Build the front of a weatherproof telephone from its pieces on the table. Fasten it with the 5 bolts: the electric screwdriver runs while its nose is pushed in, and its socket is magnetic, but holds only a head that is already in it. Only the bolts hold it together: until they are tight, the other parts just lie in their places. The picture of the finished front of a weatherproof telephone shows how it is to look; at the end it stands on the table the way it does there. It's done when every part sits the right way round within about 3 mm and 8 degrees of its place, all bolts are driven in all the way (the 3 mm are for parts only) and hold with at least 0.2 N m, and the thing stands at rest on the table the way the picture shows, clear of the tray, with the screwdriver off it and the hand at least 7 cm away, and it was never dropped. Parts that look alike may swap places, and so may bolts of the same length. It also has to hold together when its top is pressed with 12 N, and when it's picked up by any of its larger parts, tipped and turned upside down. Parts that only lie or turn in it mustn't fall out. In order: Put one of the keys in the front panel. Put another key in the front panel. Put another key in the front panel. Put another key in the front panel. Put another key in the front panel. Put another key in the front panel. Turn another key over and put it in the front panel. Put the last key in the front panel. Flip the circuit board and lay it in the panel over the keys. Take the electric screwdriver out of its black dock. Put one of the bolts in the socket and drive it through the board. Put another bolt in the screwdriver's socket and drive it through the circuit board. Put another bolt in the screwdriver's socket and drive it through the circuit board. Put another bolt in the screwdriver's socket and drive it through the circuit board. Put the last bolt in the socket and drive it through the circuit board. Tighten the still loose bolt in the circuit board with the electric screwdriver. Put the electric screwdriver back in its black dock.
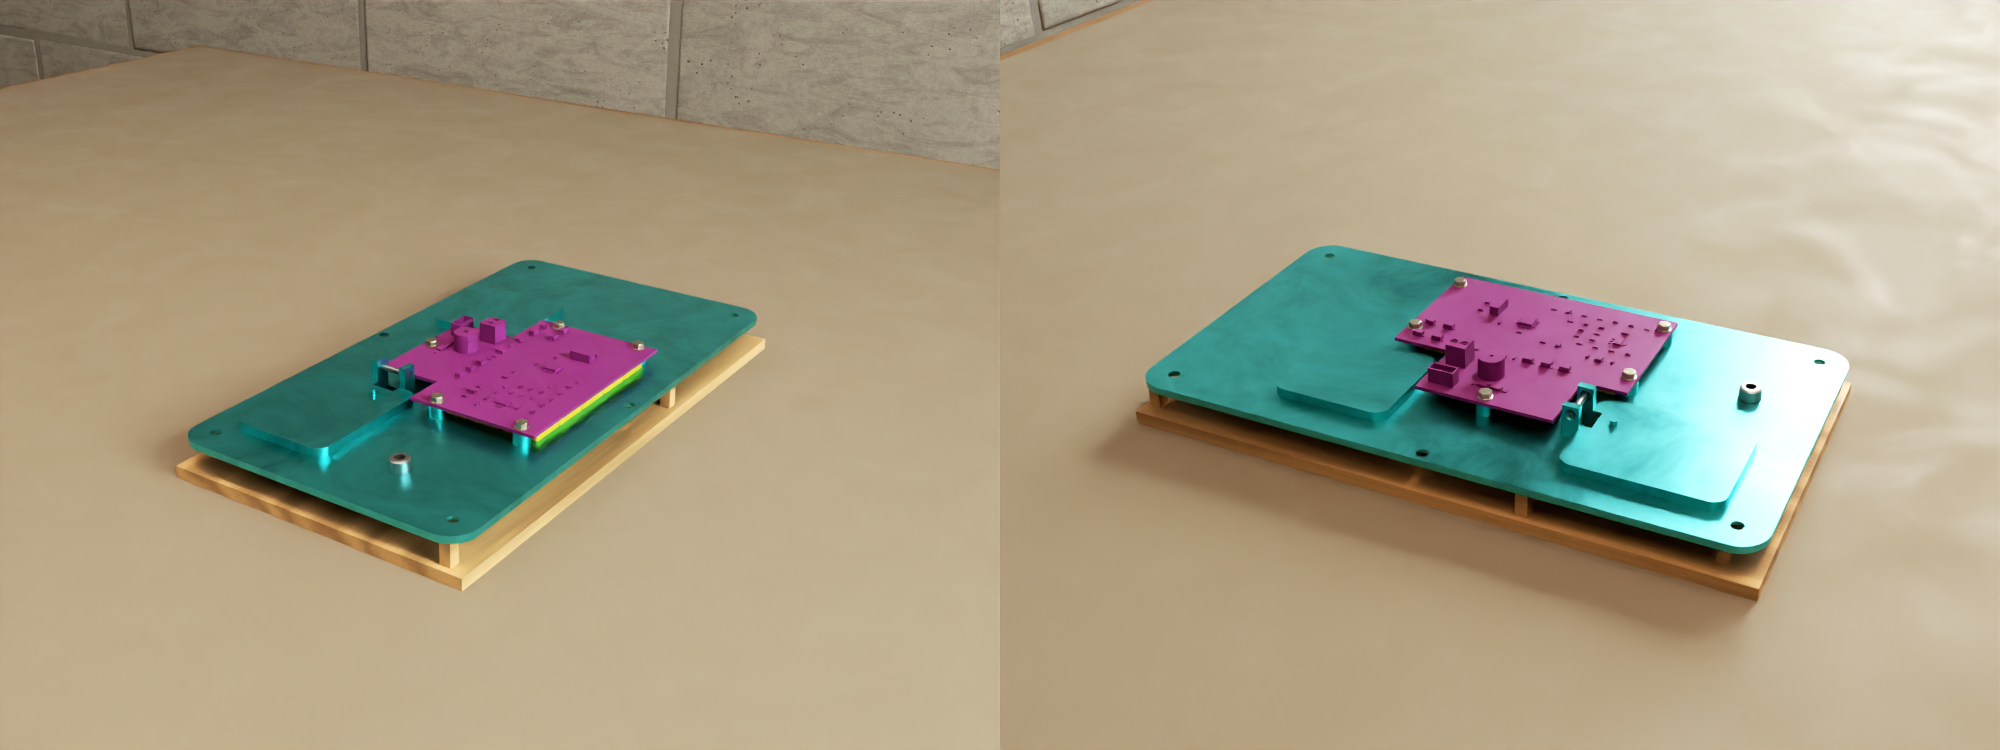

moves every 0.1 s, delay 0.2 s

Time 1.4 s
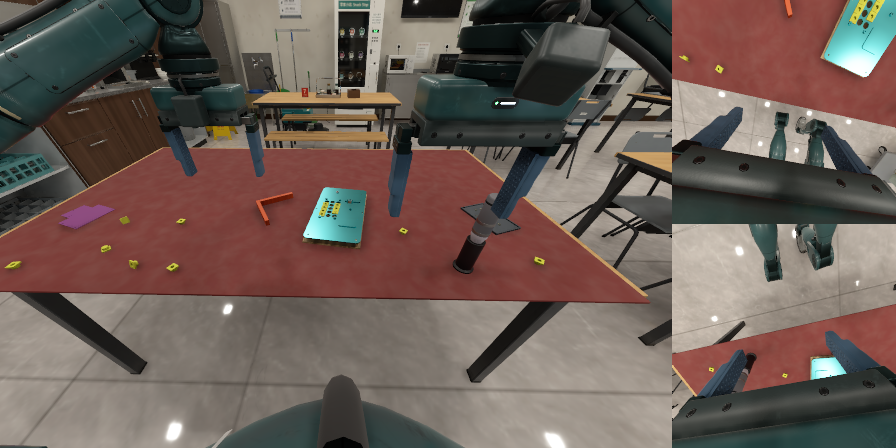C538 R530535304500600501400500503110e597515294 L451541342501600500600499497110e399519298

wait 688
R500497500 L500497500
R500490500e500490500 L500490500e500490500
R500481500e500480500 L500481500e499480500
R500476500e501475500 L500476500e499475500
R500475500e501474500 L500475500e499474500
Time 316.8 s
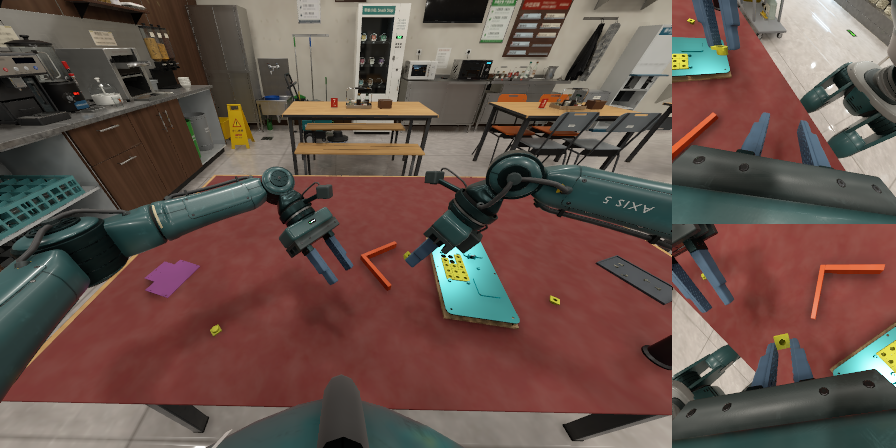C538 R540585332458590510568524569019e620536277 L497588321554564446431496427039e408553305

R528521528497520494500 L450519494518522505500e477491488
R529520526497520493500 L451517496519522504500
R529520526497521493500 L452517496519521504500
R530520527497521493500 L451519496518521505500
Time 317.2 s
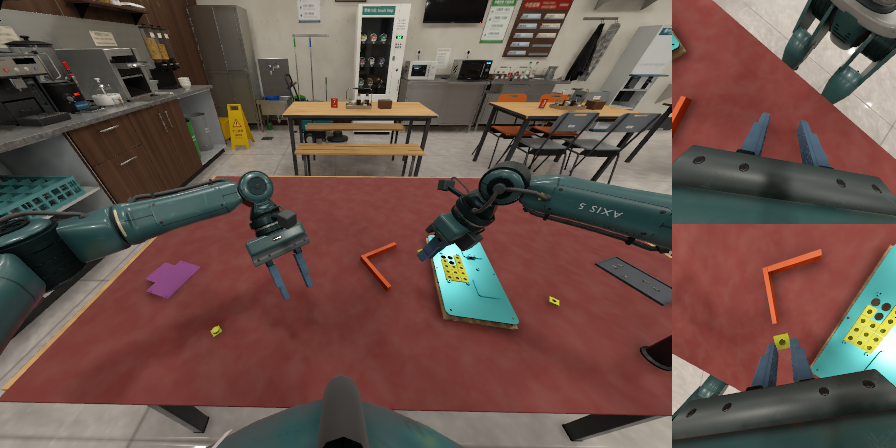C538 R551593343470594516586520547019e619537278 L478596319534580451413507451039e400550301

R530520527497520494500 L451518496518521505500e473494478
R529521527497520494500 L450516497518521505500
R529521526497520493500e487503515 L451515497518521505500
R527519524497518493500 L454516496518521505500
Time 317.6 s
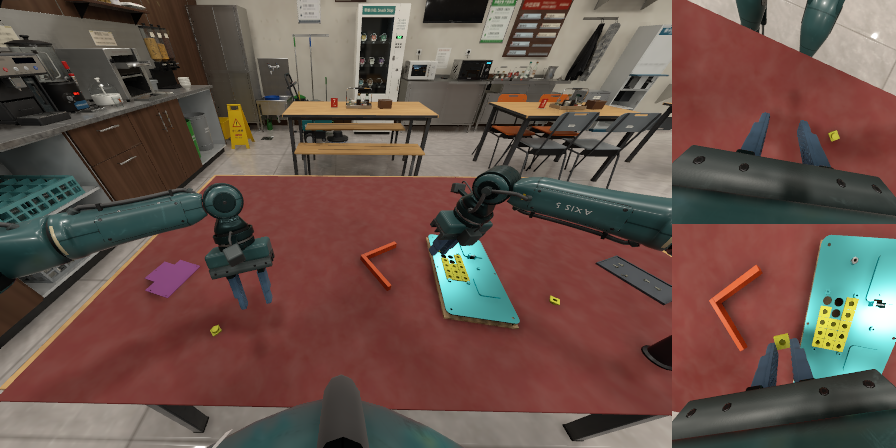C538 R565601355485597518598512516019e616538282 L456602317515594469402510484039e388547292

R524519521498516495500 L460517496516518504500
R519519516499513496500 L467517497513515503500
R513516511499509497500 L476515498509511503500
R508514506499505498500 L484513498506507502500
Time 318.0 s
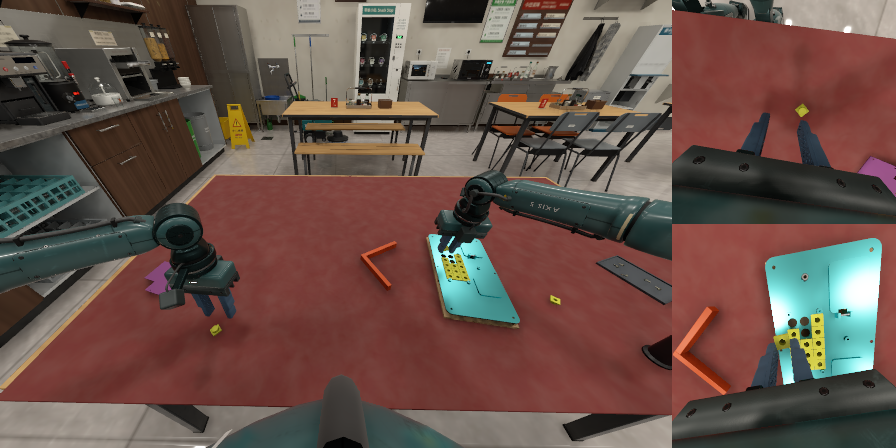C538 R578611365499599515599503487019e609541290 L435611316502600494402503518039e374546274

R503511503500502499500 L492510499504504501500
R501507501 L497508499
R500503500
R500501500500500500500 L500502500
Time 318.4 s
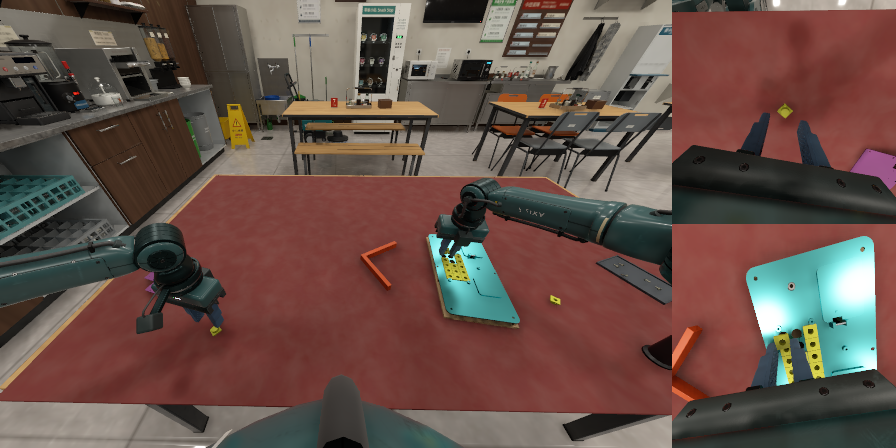C538 R580616367501599515598501483019e607543292 L430615315500600500403500526039e372547270

hold
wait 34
R499501500
R499503499
R500504499500500499500
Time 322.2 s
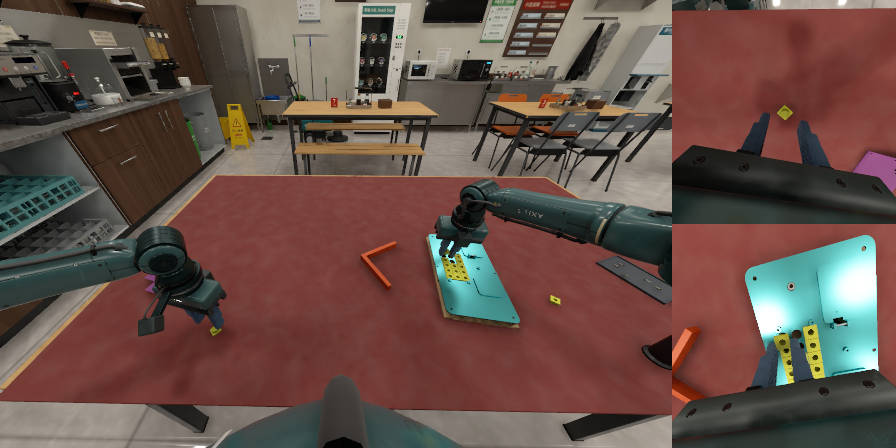C538 R580616367501599515598501483019e607543292 L430616315500600500403500525039e372547270

R501504500
R500505500
R500504500
R500503500499500500500
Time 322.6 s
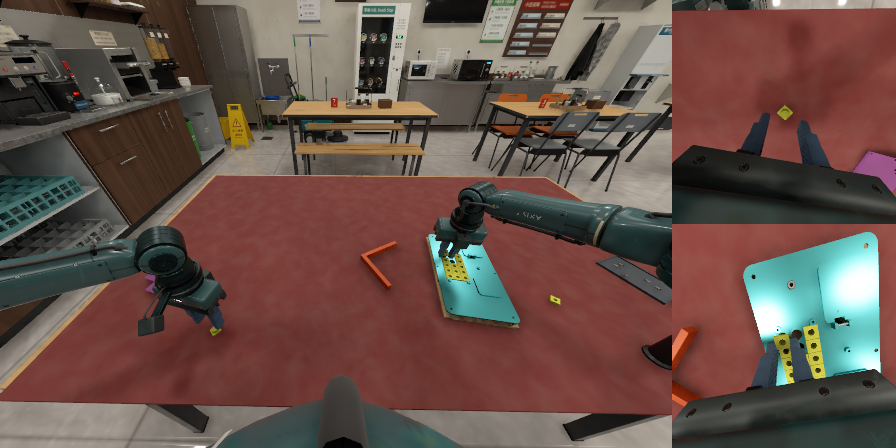C538 R580618367502599515598500483019e606544292 L430616315500600500403500525039e372547270

R500503500498500500500
R500502500496500501500
R500502500494500501500
R499503500492500501500
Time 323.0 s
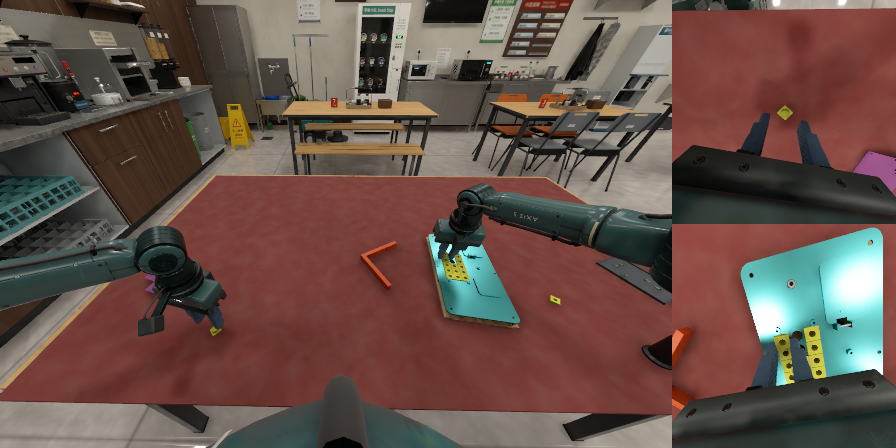C538 R580619367502599513598500483019e605545293 L430616315500600500403500525039e372547270

R499503500492500501500
R499503500494500501500
R499503499497500501500
hold
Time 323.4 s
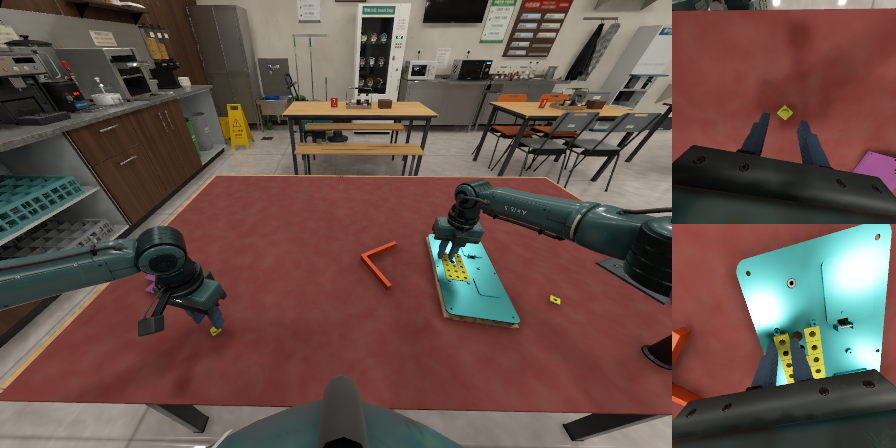C538 R580620367500600501598500482019e600546297 L430616315500600500403500525039e372547270

hold
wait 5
R499502499499500500514
R499502499499500500505
hold
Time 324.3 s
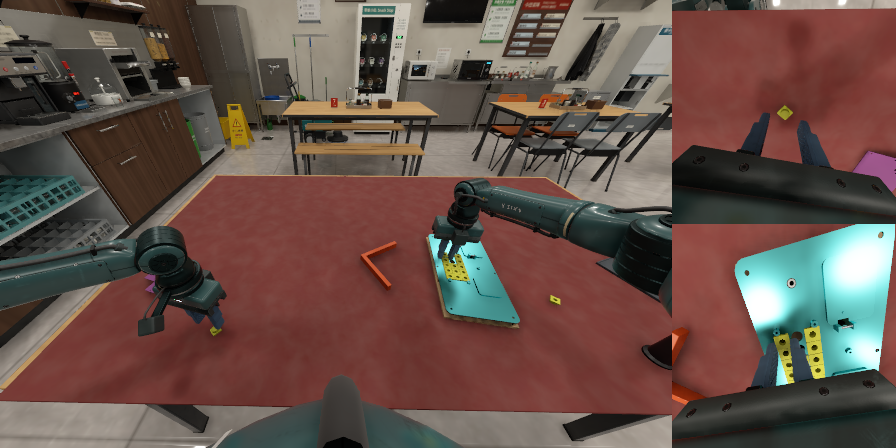C538 R580620367500600500598500482019e600546297 L430616315500600500403500525039e372547270

hold
R501498501
hold
hold
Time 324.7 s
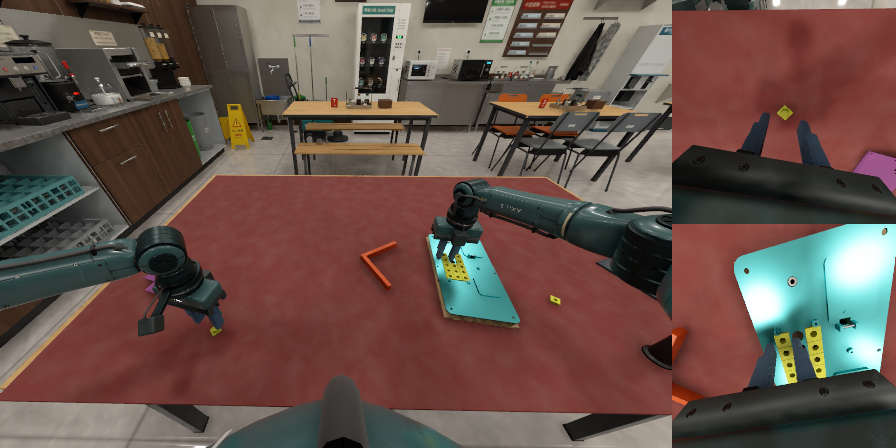C538 R579620367500600499598500482024e599546297 L430616315500600500403500525039e372547270

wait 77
L500500500500500500495
L500502501
L500506501500500500495
L500511500500500500495
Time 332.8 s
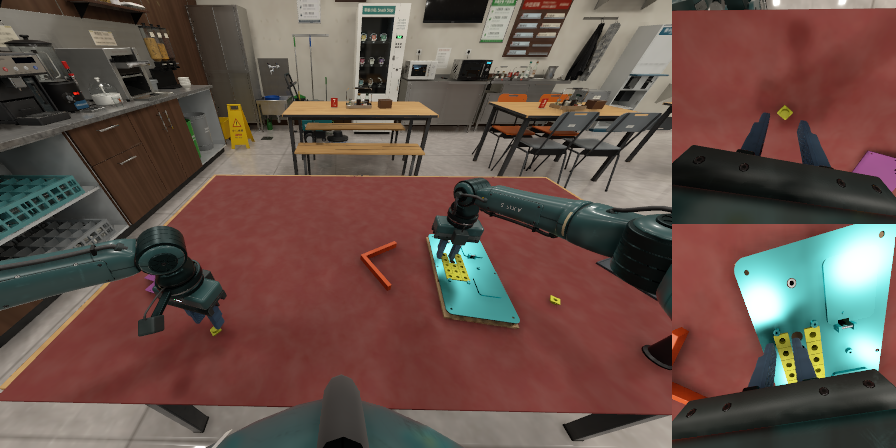C538 R580620367500600499598500482024e599546297 L430616315500600500403500525037e372547270

L500514500
L499515500
L499514500
L499510501
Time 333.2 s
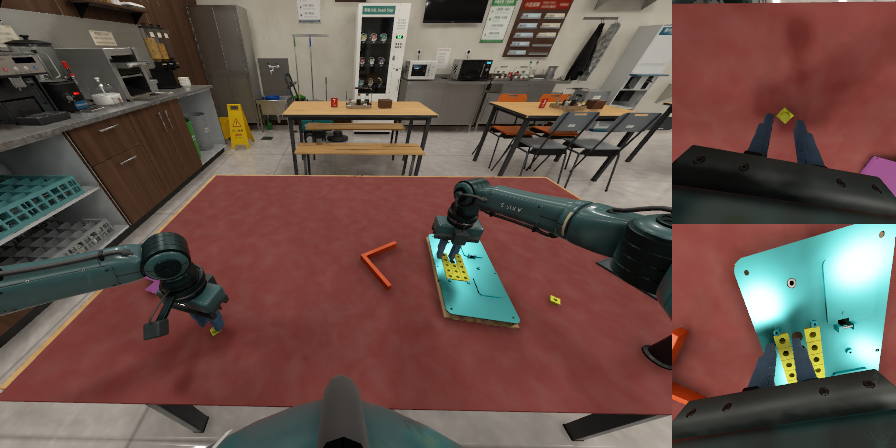C538 R580620367500600499598500482024e599546297 L430621315500600500403500525029e372549270

L499505501
L500502500
hold
hold
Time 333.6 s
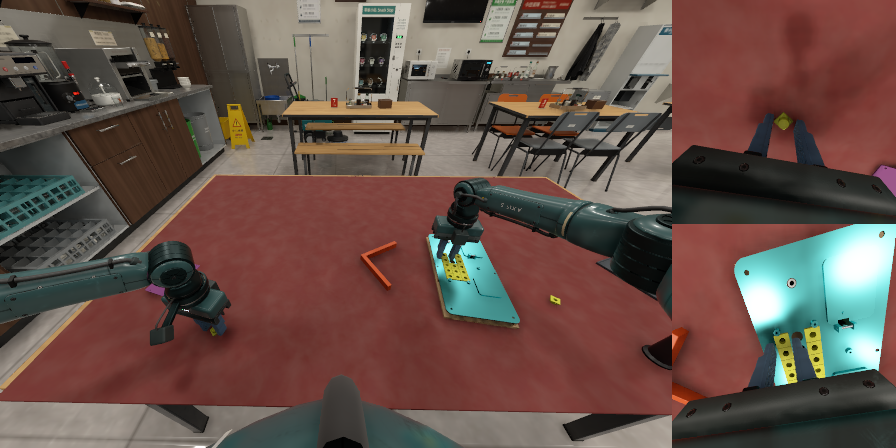C538 R580620367500600499598500482024e599546297 L430625316500600500403500525029e373550271

L500500500500500500495
hold
L500500500500500500495
hold
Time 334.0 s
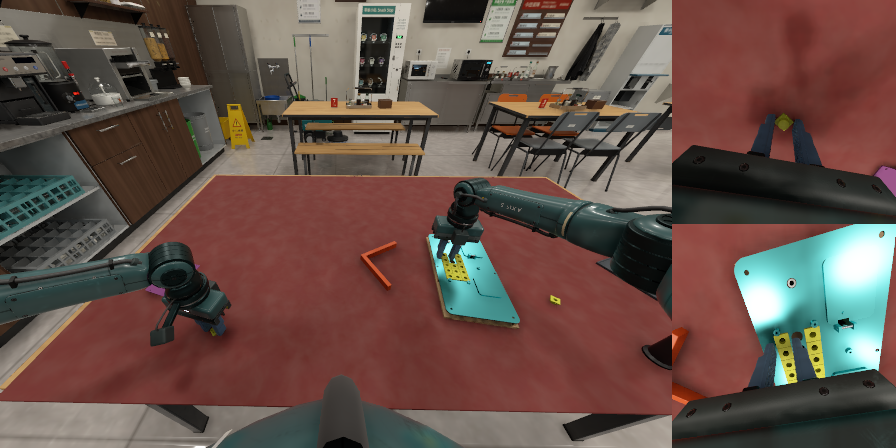C538 R580620367500600499598500482024e599546297 L430625316500600500403500525024e373550271

L500500500500500500495
hold
L500500500500500500495
hold
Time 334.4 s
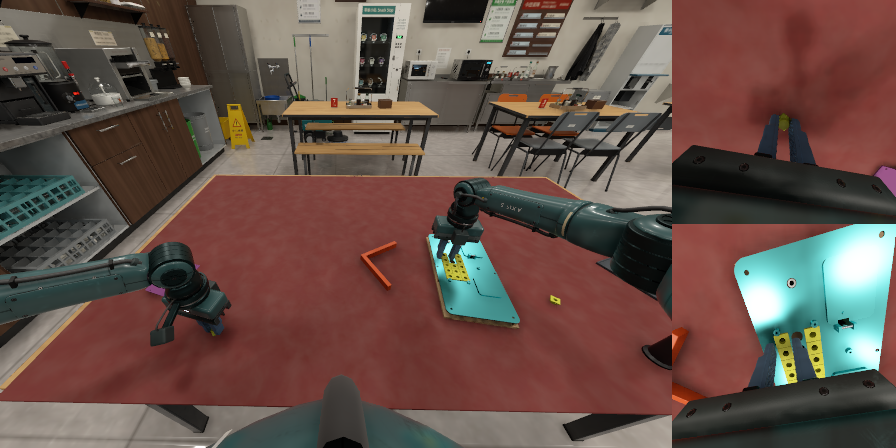C538 R580620367500600499598500482024e599546297 L430625316500600500403500525015e373550271

L500500500500500500495
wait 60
R500499500 L500499500
R500498500 L500497500
R500495500500500500511 L500495500
R500492500 L500491501501500500500
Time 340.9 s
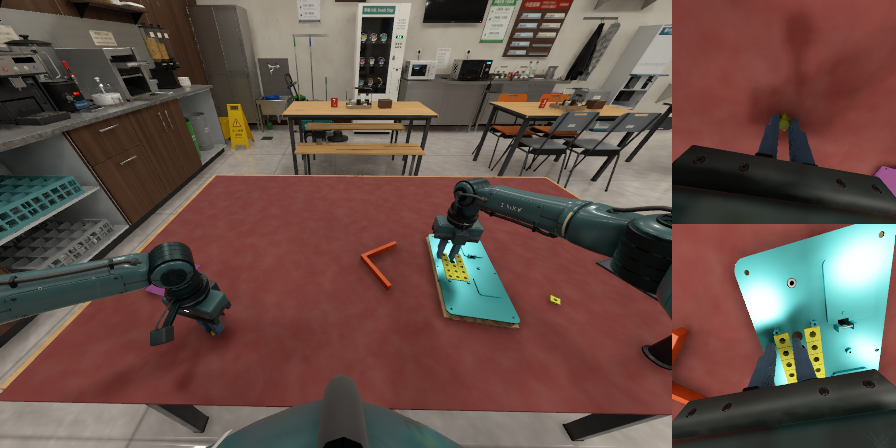C538 R580619367500600499598500482024e599546297 L430625316500600500403500525014e373550271

R499490499 L501488503502499500500e499493499
R497488498499502502500 L504487506505497501500
R494488495498505504500 L507487510510495501500
R490489492496508506500 L510488515515492501500
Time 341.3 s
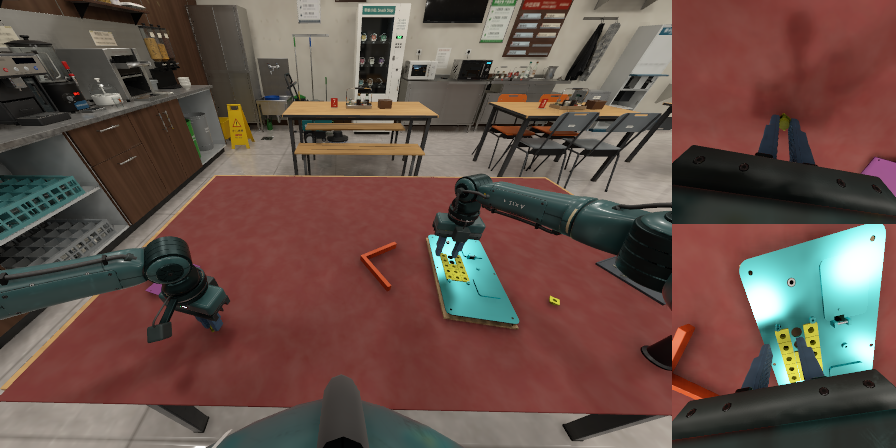C538 R579617367499600499598500482035e600545297 L430622317500600503403499524014e372549270

R485490489494511509500 L514489519519490501500
R481492486493514511500 L518492522522489500500
R479494484491515512500 L522493523524489498500
R478495484490516513500 L525492523524490496500
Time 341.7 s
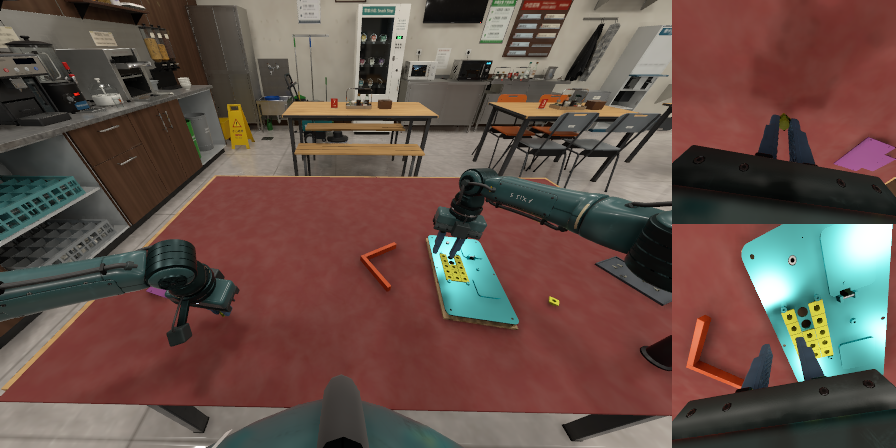C538 R574612363487599493594510467035e601544296 L435617324496596527401493510014e373549272

R478495484489516513500 L527491522525491493500
R479493483488515512500 L529490520525494490500
R479492482488515512500 L532489517524496487500e510516510
R477490482487515512500 L535487515523498485500
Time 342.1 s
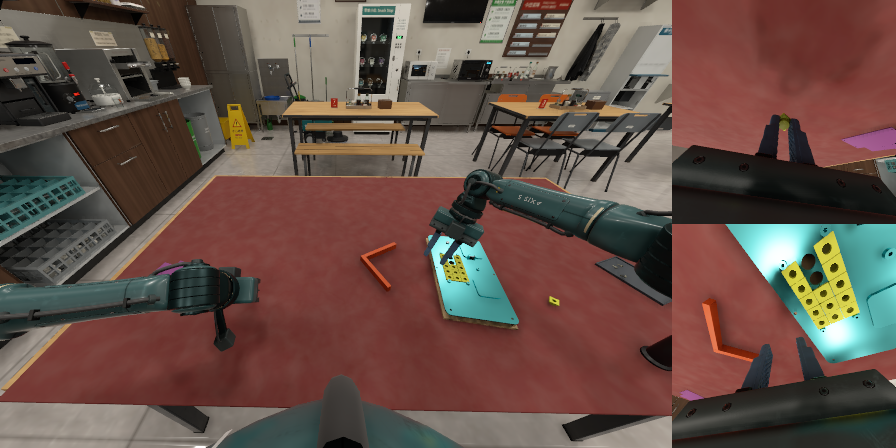C538 R564610355466593484580520443035e604546294 L447613334497580560400501494014e377555277

R478489483485514511500 L538485514522501484500
R479486483485514511500 L539483511521504482500
R481485483484513511500 L540482508519506480500
R482483483484512510500e506500494 L541481504517508480500
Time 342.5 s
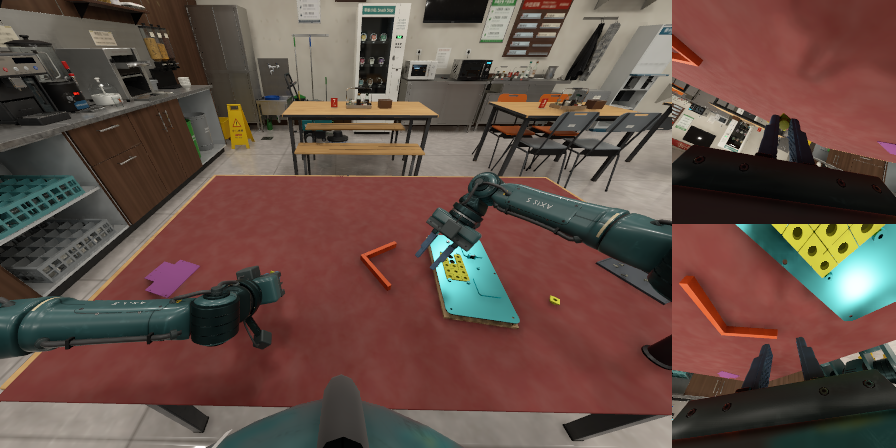C538 R554604347446581476561518423035e607548291 L463606340512555583404526497014e382562281

R482483483483512510500 L542481500516510479500
R483482483482511510500 L543481495514513479500
R484482482481509510500 L543482492511516480500
R486480482480508509500 L543483489509517480500e510515501
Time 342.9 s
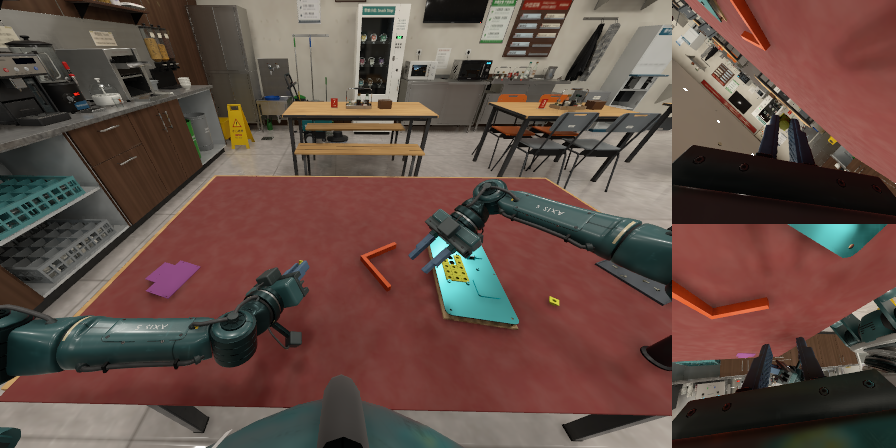C538 R546598340429564470542505410035e610549288 L481598341536525590418554519014e387572282

R487479483480508508500 L543484486508519481500
R487480483481507508500 L542485483506521483500
R486482484483505508500 L540486480505522484500
R486486486485504506500 L538487478503522485500e514514501
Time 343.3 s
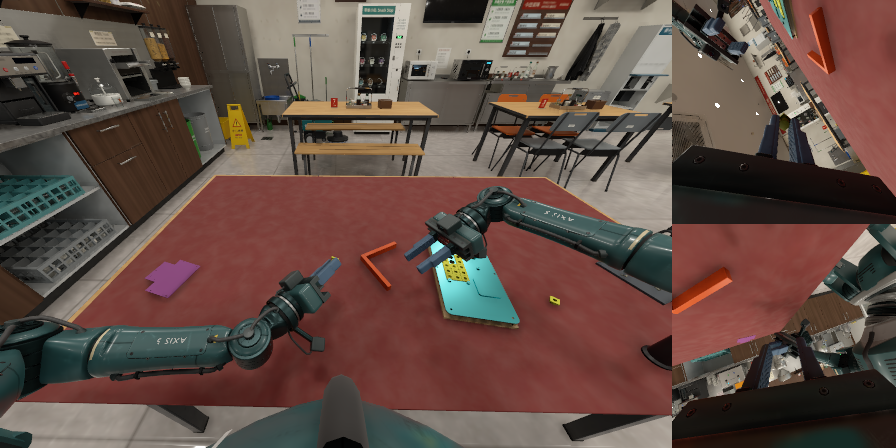C538 R538587331417541464530479407035e614551283 L503589335566496575450572549014e393580281

R487489488488503504500 L535490479502522487500
R489494490492502503500 L529492481501519490500
R492497493496501502500 L522495484500515493500
R494500497 L515496488500511496500
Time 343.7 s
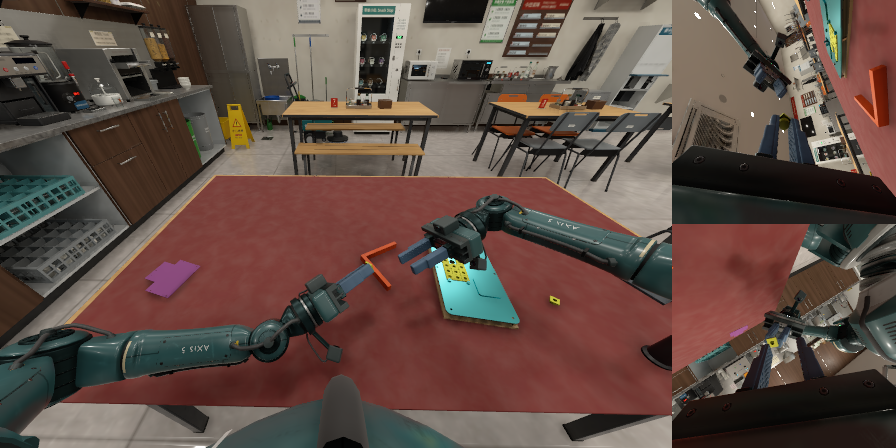C538 R533582325412528462527464411035e615552281 L519585325584479550483577562014e400586282

R496501499 L509498492500507498500
hold
L501500499
hold
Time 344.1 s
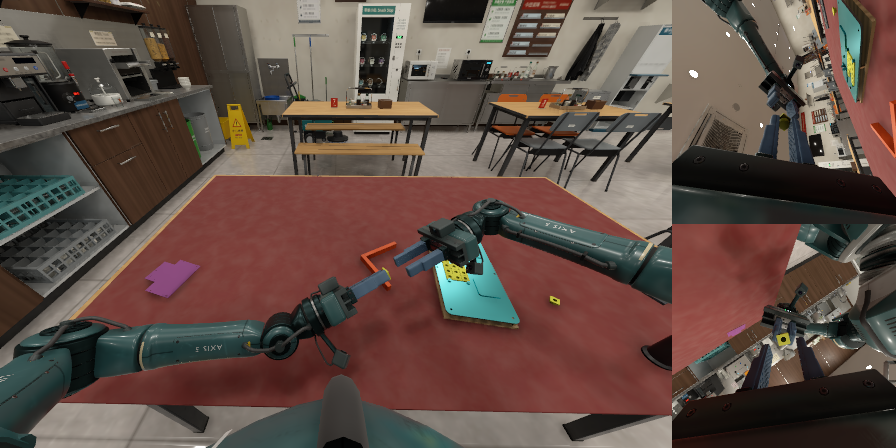C538 R531582324412527462527463411035e615553281 L523584322588475540493577563014e402585285

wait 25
R499500500500500500494
R497500499
R494501498
R491502496499499500500
